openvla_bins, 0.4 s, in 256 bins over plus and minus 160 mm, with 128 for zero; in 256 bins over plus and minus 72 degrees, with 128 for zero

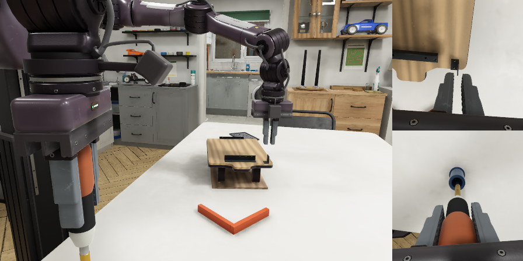R -123 79 302, 0 97 24, -2 24 -97, 35. L 222 29 856, -1 97 25, 100 1 -1, 10. Base. Camera 395, 1 -97 -25

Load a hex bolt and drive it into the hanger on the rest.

128 119 126 128 128 128 1 128 128 128 128 128 128 23 128 128 128
